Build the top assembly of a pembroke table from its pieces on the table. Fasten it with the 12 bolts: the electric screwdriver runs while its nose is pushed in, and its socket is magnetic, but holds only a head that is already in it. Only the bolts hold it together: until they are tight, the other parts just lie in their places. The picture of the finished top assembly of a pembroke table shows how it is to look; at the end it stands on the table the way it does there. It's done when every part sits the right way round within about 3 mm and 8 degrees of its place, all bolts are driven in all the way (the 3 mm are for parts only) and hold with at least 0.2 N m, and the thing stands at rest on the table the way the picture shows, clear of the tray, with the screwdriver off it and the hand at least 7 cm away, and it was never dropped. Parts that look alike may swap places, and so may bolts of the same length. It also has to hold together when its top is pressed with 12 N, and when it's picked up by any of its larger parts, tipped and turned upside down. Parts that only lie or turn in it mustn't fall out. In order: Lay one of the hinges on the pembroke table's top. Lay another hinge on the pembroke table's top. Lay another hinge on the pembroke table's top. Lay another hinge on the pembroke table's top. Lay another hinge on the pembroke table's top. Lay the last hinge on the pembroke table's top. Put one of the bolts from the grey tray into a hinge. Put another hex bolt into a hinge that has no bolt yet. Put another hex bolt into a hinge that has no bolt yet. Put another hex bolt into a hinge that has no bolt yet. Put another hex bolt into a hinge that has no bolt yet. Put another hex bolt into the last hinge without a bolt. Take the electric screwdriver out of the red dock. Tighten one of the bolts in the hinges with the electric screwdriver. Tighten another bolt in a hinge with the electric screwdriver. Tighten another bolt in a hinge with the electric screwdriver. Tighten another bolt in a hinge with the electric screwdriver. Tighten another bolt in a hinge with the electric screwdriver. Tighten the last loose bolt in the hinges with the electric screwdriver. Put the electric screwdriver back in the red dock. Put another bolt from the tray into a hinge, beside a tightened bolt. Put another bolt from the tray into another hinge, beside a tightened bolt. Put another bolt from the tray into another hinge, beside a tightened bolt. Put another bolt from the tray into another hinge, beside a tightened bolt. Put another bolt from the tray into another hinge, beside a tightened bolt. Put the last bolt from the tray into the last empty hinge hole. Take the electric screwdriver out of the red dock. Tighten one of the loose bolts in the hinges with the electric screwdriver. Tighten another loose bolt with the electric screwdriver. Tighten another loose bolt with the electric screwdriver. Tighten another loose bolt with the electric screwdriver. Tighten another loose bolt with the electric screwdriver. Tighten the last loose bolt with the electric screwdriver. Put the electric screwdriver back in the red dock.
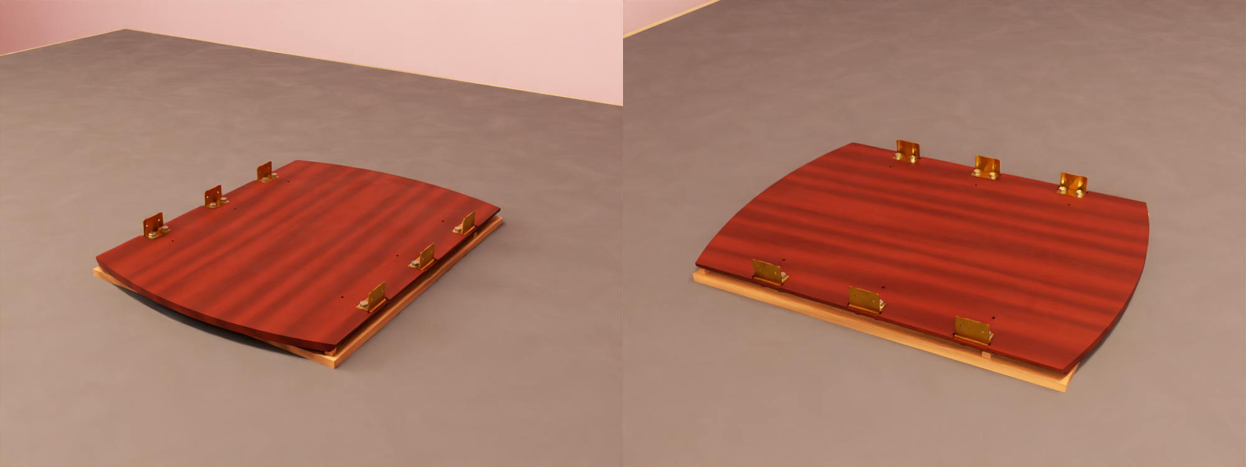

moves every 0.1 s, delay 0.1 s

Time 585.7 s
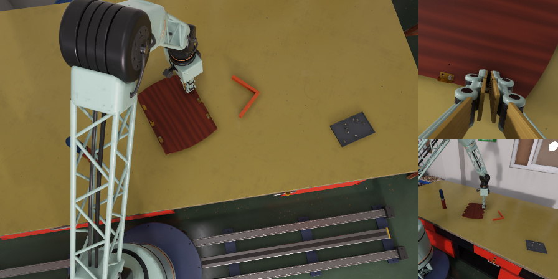C572 R477799401501600501443500582006e456619332

hold
hold
hold
hold
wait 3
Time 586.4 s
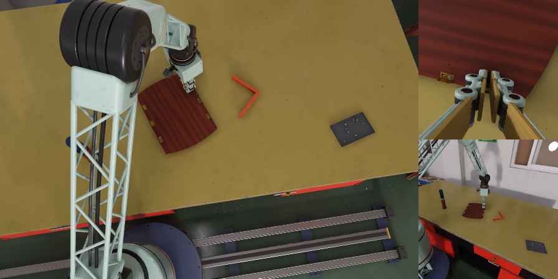C572 R477799401501600501443500582006e456619332

hold
hold
hold
hold
hold
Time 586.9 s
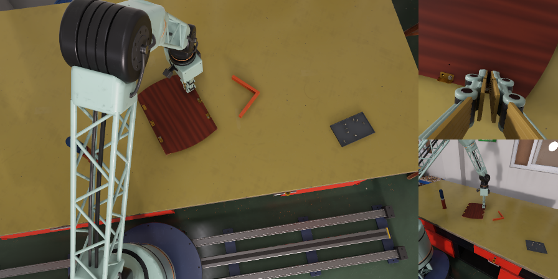C572 R477799401501600501443500582006e456619332

hold
hold
hold
hold
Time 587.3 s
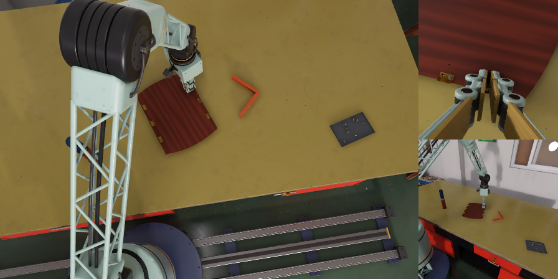C572 R477799401501600501443500582006e456619332

hold
hold
hold
hold
hold
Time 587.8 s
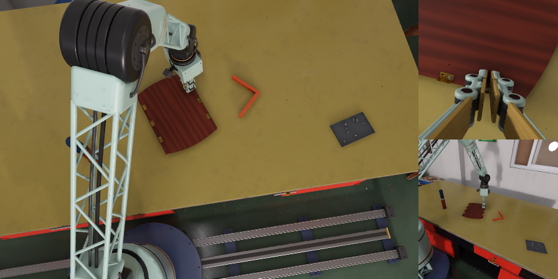C572 R477799401501600501443500582006e456619332

hold
hold
hold
hold
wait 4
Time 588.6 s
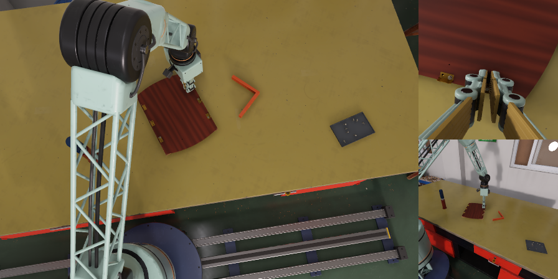C572 R477799401501600501443500582006e456619332

hold
hold
hold
hold
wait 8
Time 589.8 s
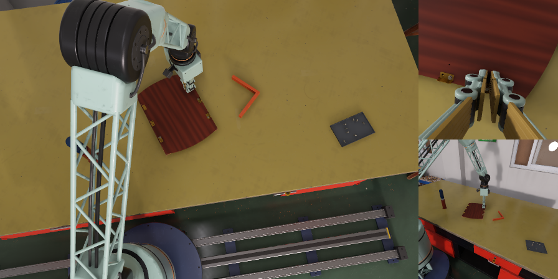C572 R477799401501600501443500582006e456619332

hold
R501502501
hold
hold
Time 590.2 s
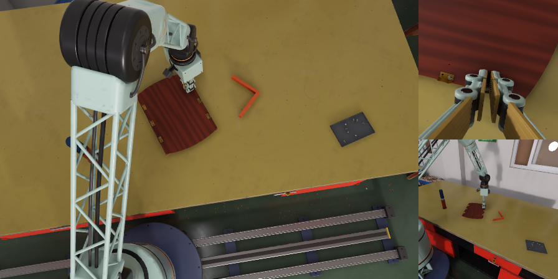C572 R477799401501600501443500582006e457620333

hold
hold
hold
hold
hold
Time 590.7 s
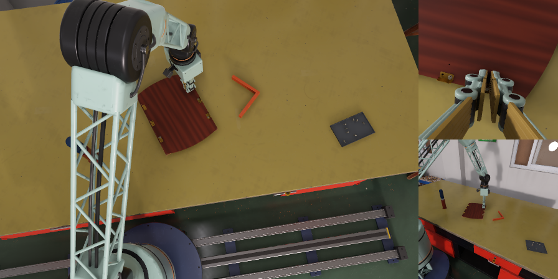C572 R477799401501600501443500582006e457620333

hold
hold
hold
hold
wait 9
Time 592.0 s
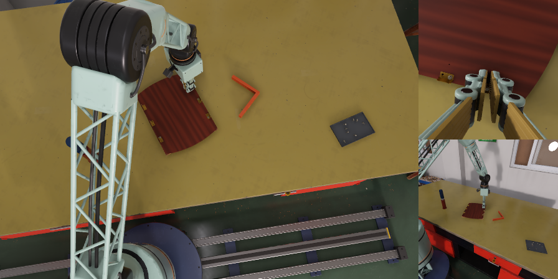C572 R477799401501600501443500582006e457620333

hold
hold
hold
hold
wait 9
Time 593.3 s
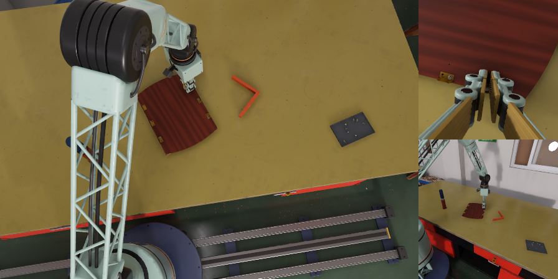C572 R477799401501600501443500582006e457620333

hold
hold
hold
hold
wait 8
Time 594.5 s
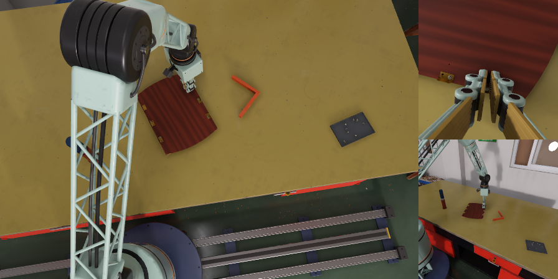C572 R477799401501600501443500582006e457620333

hold
hold
hold
hold
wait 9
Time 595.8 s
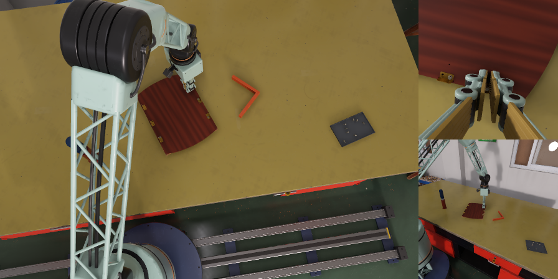C572 R477799401501600501443500582006e457620333

hold
hold
hold
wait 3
R501502501
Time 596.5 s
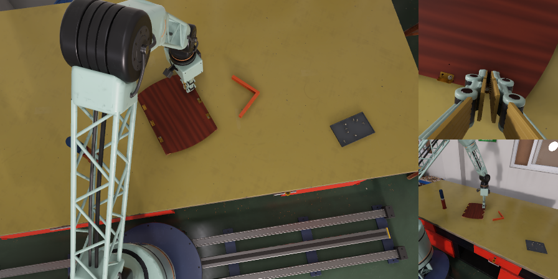C572 R477799401501600501443500582006e457620333

hold
hold
hold
hold
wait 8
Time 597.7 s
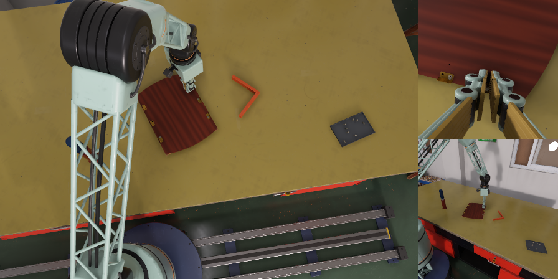C572 R477799401501600501443500582006e457620333

hold
hold
hold
hold
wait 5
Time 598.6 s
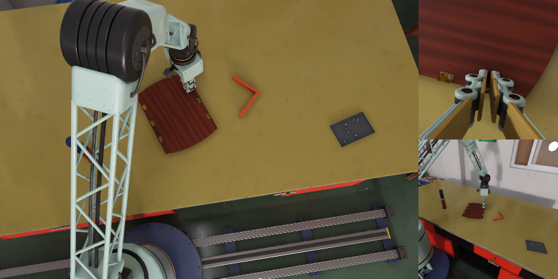C572 R477799401501600501443500582006e457620333

hold
hold
hold
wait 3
R501502501501502498500
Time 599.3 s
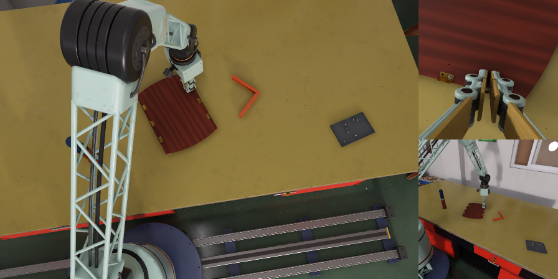C572 R477799401501600501443500582006e457620333

R501501500502503497500
hold
R500502500
hold
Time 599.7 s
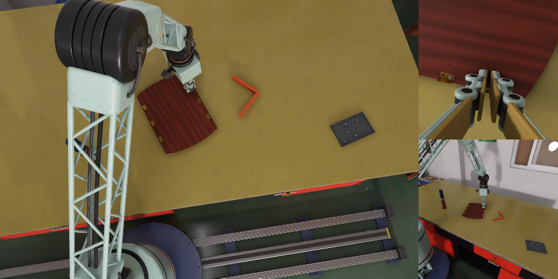C572 R477799401504600503445500583006e455619332

hold
hold
R501502501501500499500
hold
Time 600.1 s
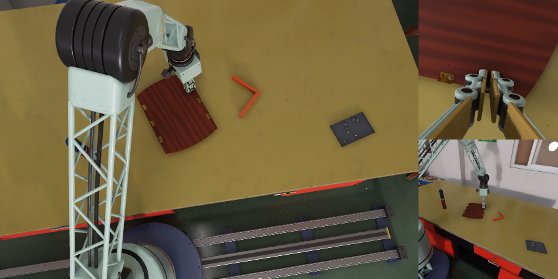C572 R477799401504600503445500583006e455619332

hold
hold
hold
R500502500
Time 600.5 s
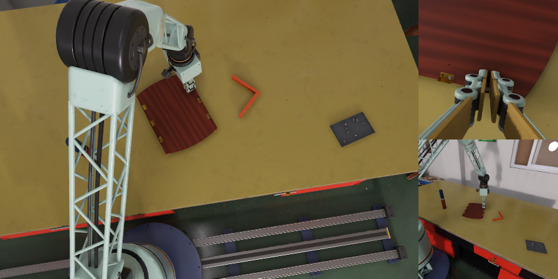C572 R477799401504600502445500583006e455619332

hold
hold
hold
hold
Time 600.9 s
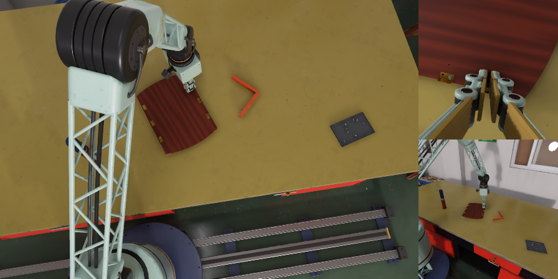C572 R477799401504600503445500583006e455619332

hold
hold
hold
hold
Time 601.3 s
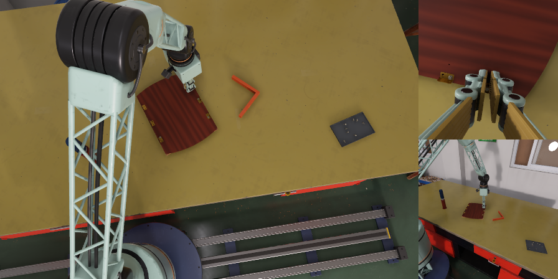C572 R477799401504600503445500583006e455619332

hold
hold
hold
hold
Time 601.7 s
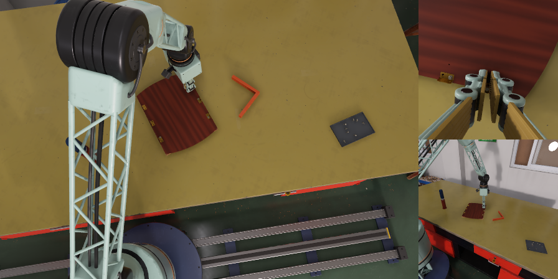C572 R477799401504600503445500583006e455619332

hold
hold
hold
hold
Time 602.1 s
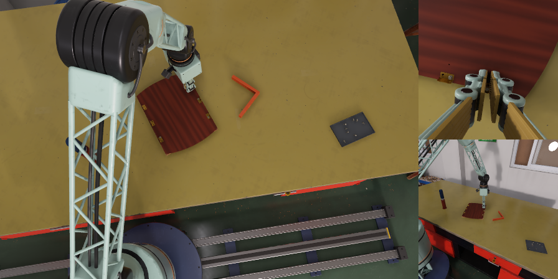C572 R477799401504600503445500583006e455619332

hold
hold
hold
hold
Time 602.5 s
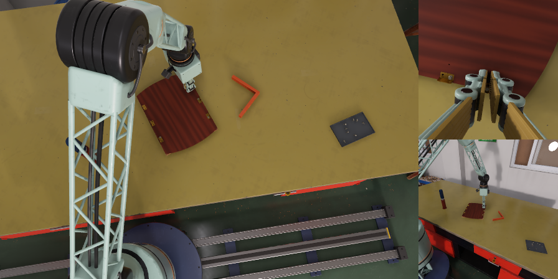C572 R477799401504600503445500583006e455619332

hold
hold
hold
hold
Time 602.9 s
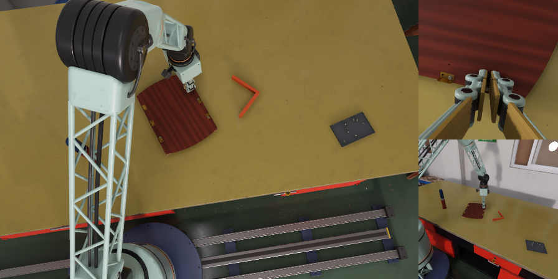C572 R477799401504600503445500583006e455619332

hold
hold
hold
hold
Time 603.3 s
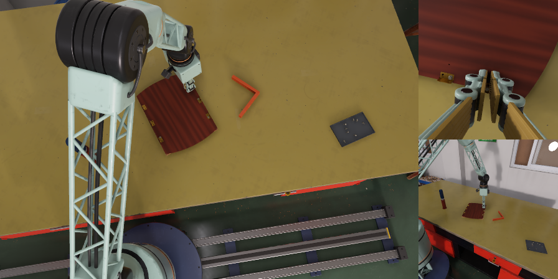C572 R477799401504600503445500583006e455619332

hold
hold
hold
hold
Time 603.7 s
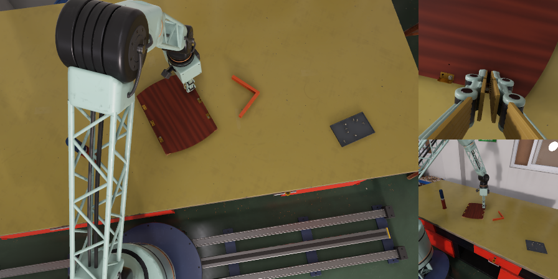C572 R477799401504600503445500583006e455619332

hold
hold
hold
hold
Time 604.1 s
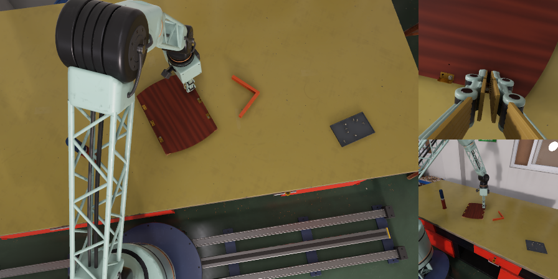C572 R477799401504600503445500583006e455619332

hold
hold
hold
hold
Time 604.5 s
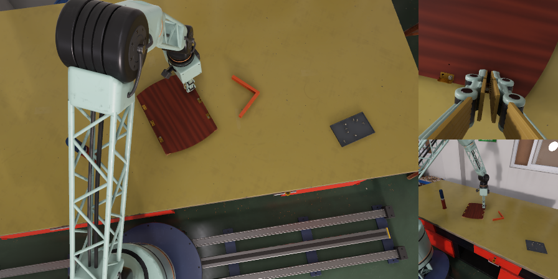C572 R477799401504600503445500583006e455619332

hold
hold
hold
hold
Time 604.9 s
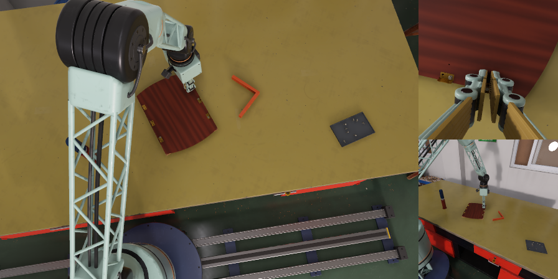C572 R477799401504600503445500583006e455619332

hold
hold
hold
hold
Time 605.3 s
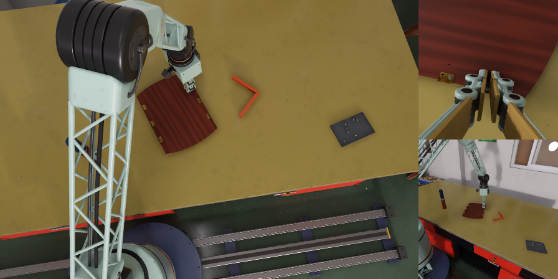C572 R477799401504600503445500583006e455619332

hold
hold
hold
hold
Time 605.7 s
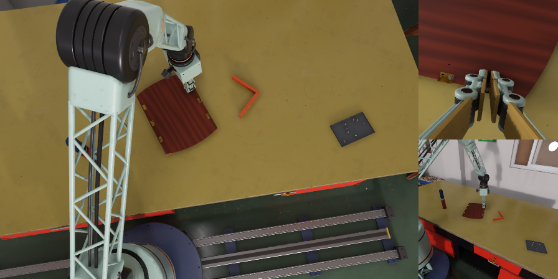C572 R477799401504600503445500583006e455619332

hold
hold
hold
hold
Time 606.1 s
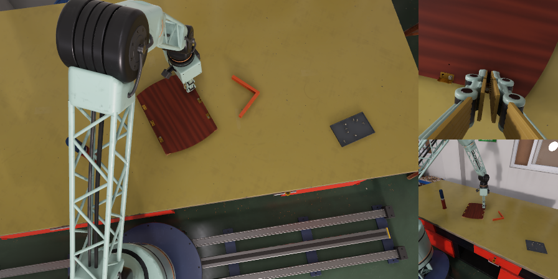C572 R477799401504600503445500583006e455619332

hold
hold
hold
hold
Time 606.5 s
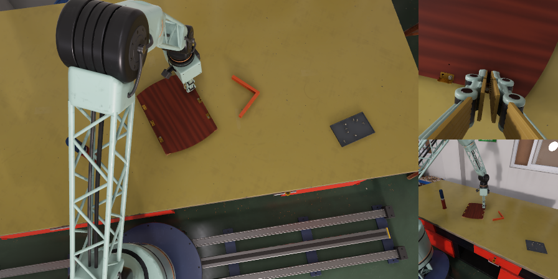C572 R477799401504600503445500583006e455619332

hold
hold
hold
hold
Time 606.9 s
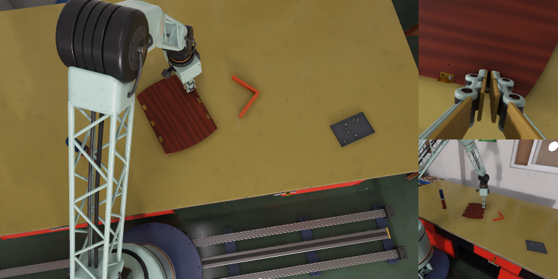C572 R477799401504600503445500583006e455619332

hold
hold
hold
hold
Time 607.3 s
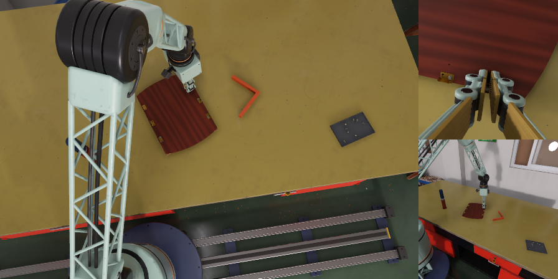C572 R477799401504600503445500583006e455619332

hold
hold
hold
hold
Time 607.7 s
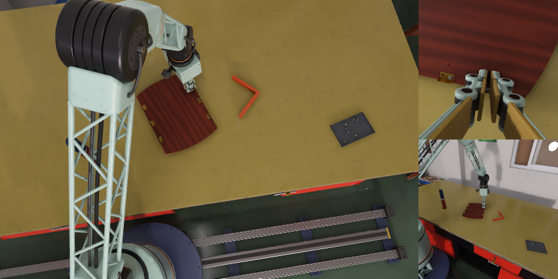C572 R477799401504600503445500583006e455619332

hold
hold
hold
hold
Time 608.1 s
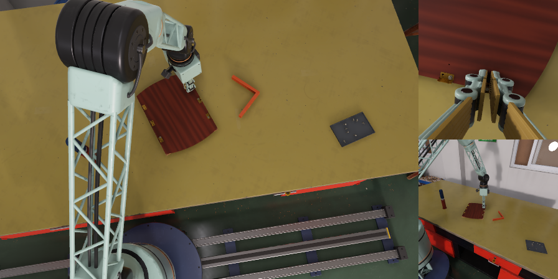C572 R477799401504600503445500583006e455619332

hold
hold
hold
hold
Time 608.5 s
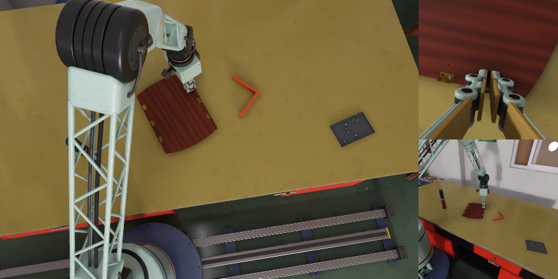C572 R477799401504600503445500583006e455619332

hold
hold
hold
hold
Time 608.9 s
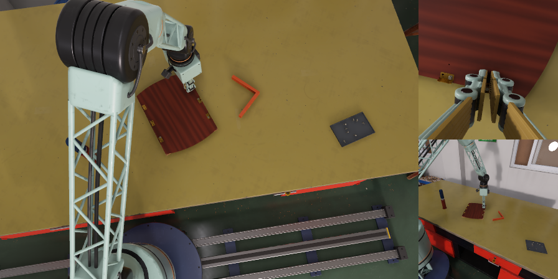C572 R477799401504600503445500583006e455619332

hold
hold
hold
hold
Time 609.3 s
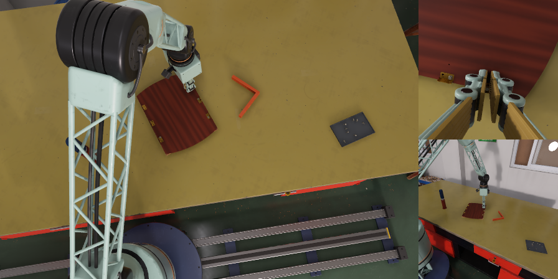C572 R477799401504600503445500583006e455619332

hold
hold
hold
hold
